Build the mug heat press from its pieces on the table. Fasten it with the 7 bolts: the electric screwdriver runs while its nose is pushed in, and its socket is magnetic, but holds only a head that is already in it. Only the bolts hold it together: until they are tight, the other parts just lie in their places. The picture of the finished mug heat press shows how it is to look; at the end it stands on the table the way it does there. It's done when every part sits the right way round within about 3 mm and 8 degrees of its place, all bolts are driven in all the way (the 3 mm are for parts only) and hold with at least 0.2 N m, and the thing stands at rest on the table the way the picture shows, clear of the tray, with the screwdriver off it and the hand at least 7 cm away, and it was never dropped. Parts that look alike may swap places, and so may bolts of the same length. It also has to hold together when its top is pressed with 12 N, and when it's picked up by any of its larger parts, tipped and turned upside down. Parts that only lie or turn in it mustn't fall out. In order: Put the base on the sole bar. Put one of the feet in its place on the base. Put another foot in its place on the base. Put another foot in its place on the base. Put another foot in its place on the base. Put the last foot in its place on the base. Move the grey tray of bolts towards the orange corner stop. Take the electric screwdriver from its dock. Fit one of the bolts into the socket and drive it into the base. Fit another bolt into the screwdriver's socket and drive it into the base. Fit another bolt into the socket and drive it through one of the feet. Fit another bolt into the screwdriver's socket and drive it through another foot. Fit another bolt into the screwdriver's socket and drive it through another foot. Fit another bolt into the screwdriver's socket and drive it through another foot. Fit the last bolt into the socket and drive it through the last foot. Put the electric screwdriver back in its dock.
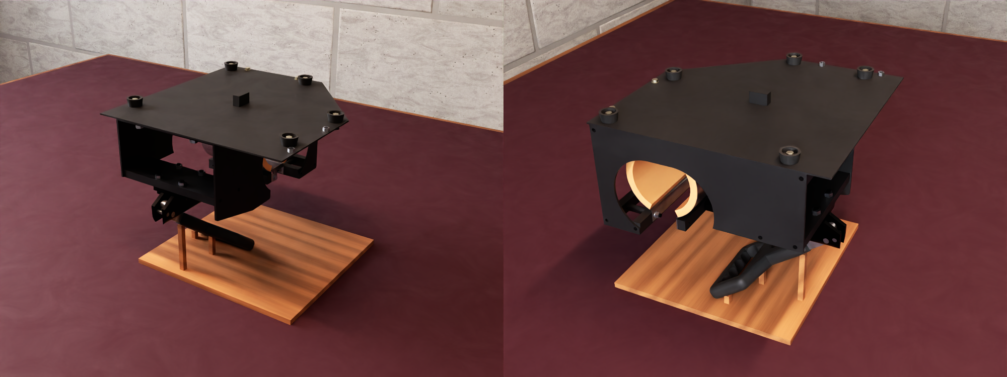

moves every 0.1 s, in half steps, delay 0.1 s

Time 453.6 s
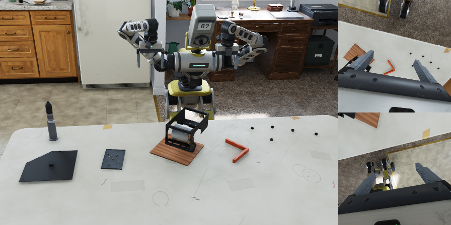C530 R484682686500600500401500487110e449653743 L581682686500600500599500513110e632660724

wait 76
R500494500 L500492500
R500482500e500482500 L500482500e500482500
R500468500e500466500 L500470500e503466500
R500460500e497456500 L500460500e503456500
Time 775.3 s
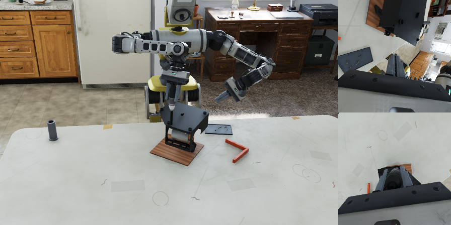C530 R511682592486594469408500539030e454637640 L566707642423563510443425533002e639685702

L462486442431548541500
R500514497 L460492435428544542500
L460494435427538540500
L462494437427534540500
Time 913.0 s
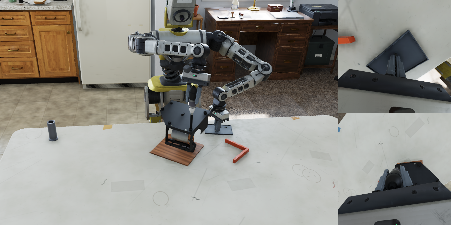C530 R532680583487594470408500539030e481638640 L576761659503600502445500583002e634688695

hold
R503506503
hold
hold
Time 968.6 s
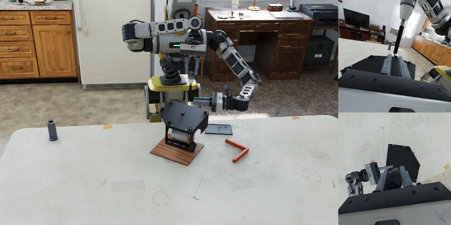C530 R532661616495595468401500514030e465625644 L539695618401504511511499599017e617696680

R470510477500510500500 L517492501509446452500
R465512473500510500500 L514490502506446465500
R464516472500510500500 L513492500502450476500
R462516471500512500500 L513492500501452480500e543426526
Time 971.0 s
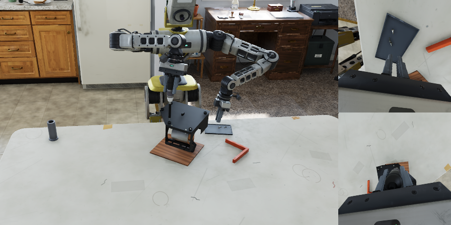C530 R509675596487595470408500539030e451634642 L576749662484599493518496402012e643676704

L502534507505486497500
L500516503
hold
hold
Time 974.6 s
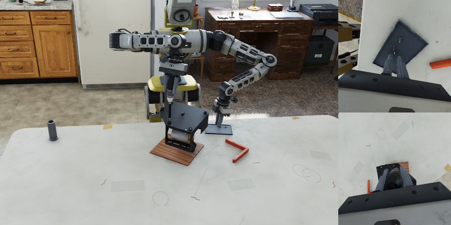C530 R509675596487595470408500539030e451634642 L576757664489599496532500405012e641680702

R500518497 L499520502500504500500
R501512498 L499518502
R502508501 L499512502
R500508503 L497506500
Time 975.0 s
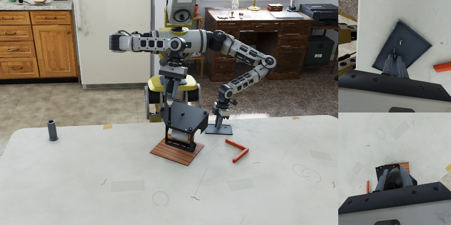C530 R509678595487595470408500539030e450636641 L576761664489599496530500404012e640682702

hold
R500502500 L500502500
L500502500
L500502500500500500488
hold
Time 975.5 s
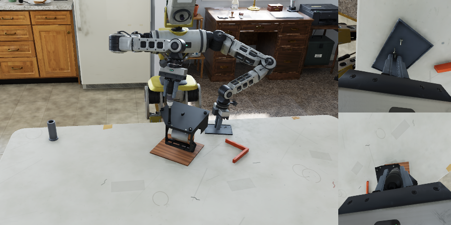C530 R509680595487595470408500539030e450636641 L576761664489599496530500404012e640682702

hold
hold
hold
hold
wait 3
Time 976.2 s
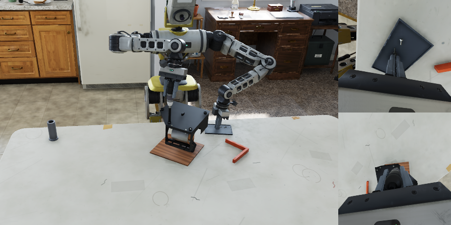C530 R509680595487595470408500539030e450636641 L576761664489599496529500404002e640682702

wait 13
R501502498
R501504498
R500506500
hold
hold
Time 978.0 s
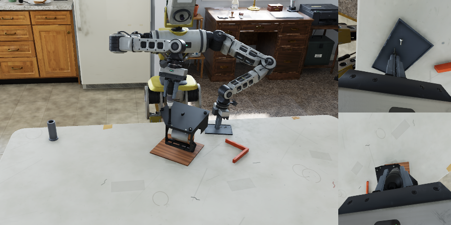C530 R509680595487595470408500539030e450636641 L576761664489599496529500404002e640682702

R502504501500500500500
hold
hold
R502506501
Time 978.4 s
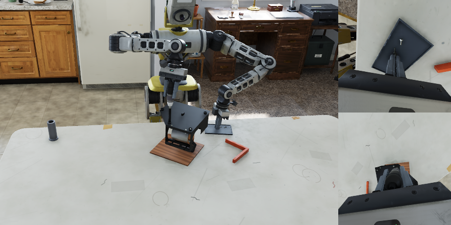C530 R509680595487594470408500539030e450636641 L576761664489599496530500404002e640682702

R502506504
hold
R502504501
hold
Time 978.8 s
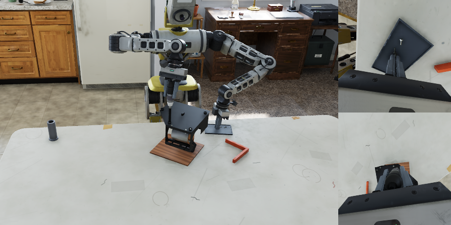C530 R509680596487594469408500539030e450636641 L576761664489599496530500404002e640682702

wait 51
L500496500
R503506497 L500482500
R501508496 L495466496499510504500e506478500
R501512496 L491454489498530509500
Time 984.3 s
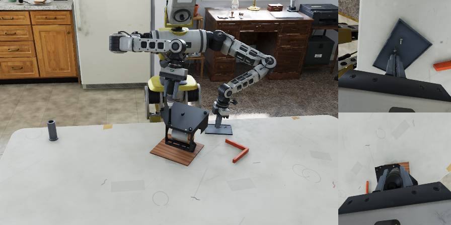C530 R509680596487595470408499539030e450636641 L576758664488599496529500404002e640682702

R500514497 L486448480496550515500
L482444472490570521500
L480440465485582527500
L480436462478588529500
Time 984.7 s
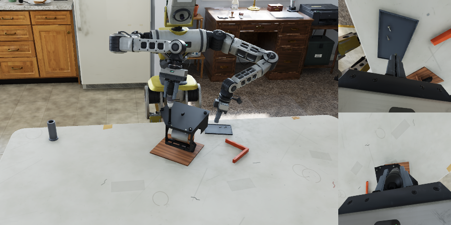C530 R509681595487595470408499539030e450637641 L572747660475597499488496401002e642676702

L479432459474588531500
R501510498 L481432458469586531500
L479434459464584533500
R501512498 L480434462460582532500
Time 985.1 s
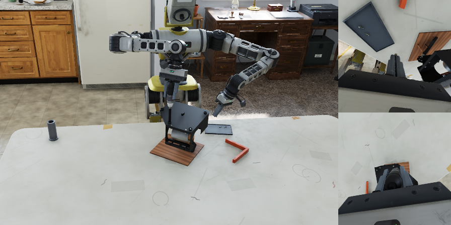C530 R509681595487595470408499539030e450637641 L568732651454589502435468430002e643672701

L478434464454580532500
R500512497 L477436462450576534500
L475440461446572536500e490506478
Re496500502 L475442461443570536500
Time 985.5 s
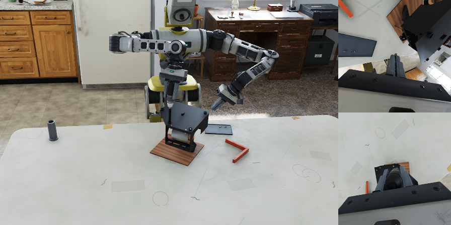C530 R509681595487595470408500539030e450637641 L563718643436576506423437490002e641672699

L477442459439566538500
L478446458437562538500
L479456456432558537500
L478464455429554537500
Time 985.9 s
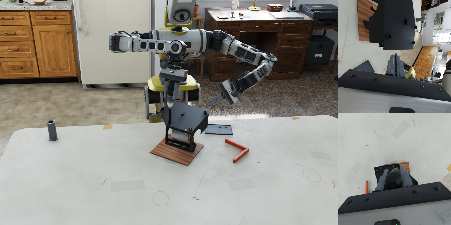C530 R509681595487595470408500539030e450636641 L559706634421560509453429553002e638675693

R501510498 L476474454427550540500
R501512498 L476484451424544541500
L476494451427536537500
L479502454436528532500
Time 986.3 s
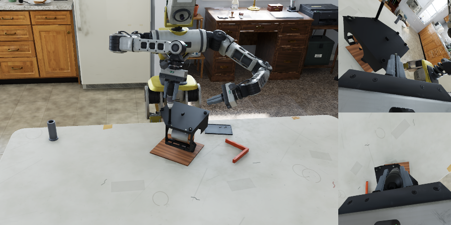C530 R509682595487595470408499539030e450636641 L554701624409541512496464593002e630683686

L484508463450522526500
L489510473465514517500
L491508482478508510500
L496506492490502505500
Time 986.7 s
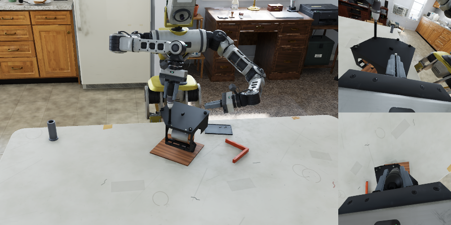C530 R509682595487595470408499539030e450636641 L551702617405529513513497599002e622690680

R500510500 L500502497496500502500
hold
hold
R501510498
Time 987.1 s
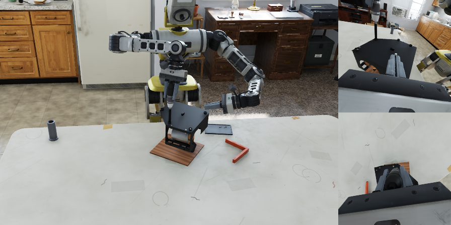C530 R509682596487594470408500538030e450636641 L550702617405528513514501599002e621691680

hold
hold
R501510498
hold
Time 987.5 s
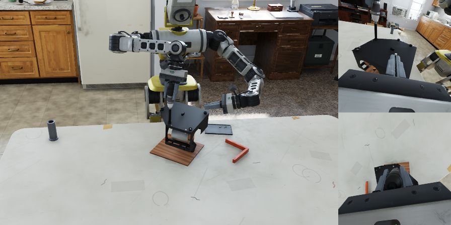C530 R509682596487594470408500539030e450636641 L550702617405528513514501599002e621690680

hold
R501510498
hold
R500512497
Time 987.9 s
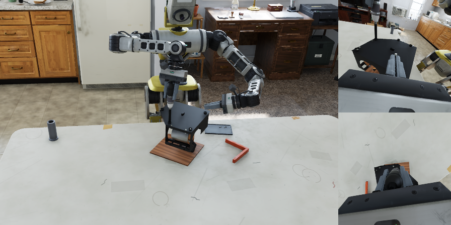C530 R509682596487595470408500538030e450636641 L550702617405528513514501599002e621690680

hold
hold
R501512498
hold
hold
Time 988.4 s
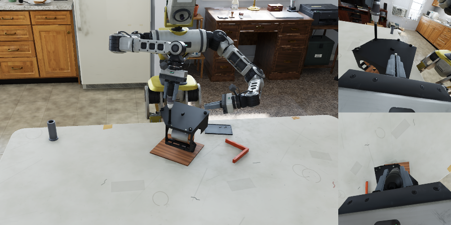C530 R509682596487595470408500539030e450637641 L550702617405528513514501599002e621690680

hold
hold
hold
hold
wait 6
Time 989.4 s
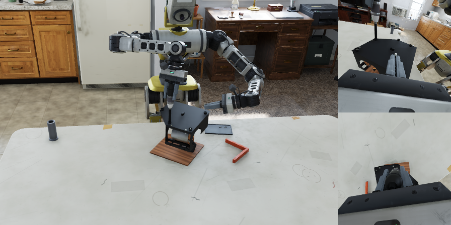C530 R509682596487595470408500539030e450637641 L550702617405528513514501599002e621690680

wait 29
R500502497 L494502500
R500488497 L483504504
R504470501 L469504508
R509450508498498499500 L457504511
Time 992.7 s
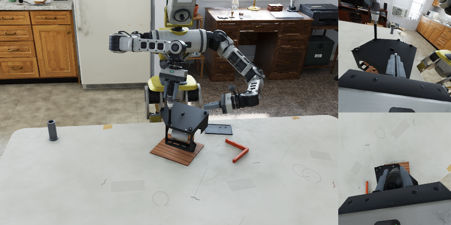C530 R509681595487595471408499539030e450636641 L549703617405528513514501599002e620691680

R523442522498492499500 L448502511
R535456532500488500500 L445502509
R554462548500482500500 L452502507
R566458561500478500500 L465500504
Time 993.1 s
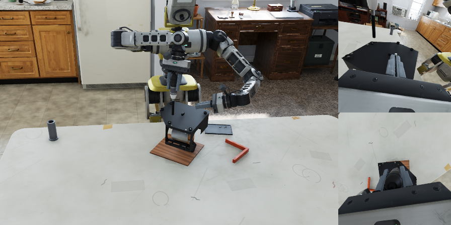C530 R513671599489595469406500534030e453631642 L538703619405528513514500599002e618693679

R571456565500478500500 L479500503
R566464555500480500500
R550474543500484500500
R535484530500490500500
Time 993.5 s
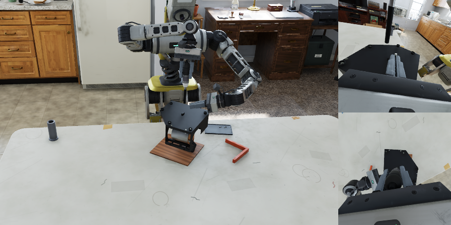C530 R528663612494595468402500519030e461626643 L533703620405528513514500599002e616694678

R519490518500494500500
hold
R502498501
hold
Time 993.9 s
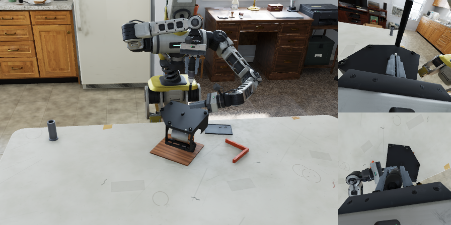C530 R532661616496595468401500514030e465625644 L533703620405528513514500599002e616694678

hold
hold
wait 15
L500498500501500498508
L498492499
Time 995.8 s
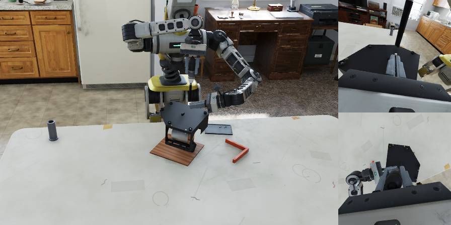C530 R532661616496595468401500514030e465625644 L533703620405528513514500599002e616694678

L498482499500500500500
L498476499
L500474497
L500478497
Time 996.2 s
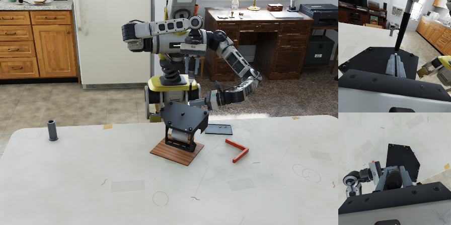C530 R532661616496595468401500514030e465625644 L533699620405529513514500599002e616692677

L498482499
L498486499
L498482499
L498482499499500507500
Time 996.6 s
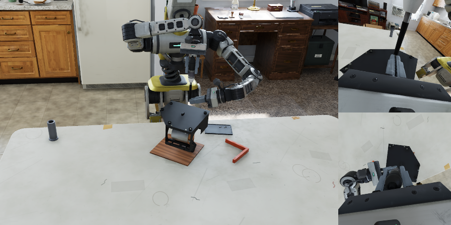C530 R532660616496594467401500514030e465624644 L533696619405529513514500599003e617691676

L497484500501500514500
L497486500503500524500
L497486500504500532500
L497490500506500534500
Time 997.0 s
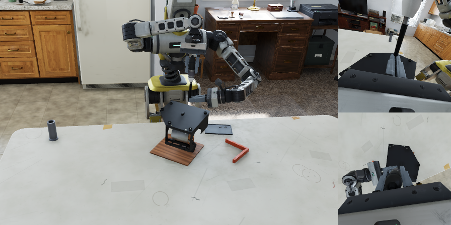C530 R532660616496594467401500513030e465624644 L532694619403518514514500599003e616693677

L494492500504500529500
L494492500502500520500
L497494500
L499500502
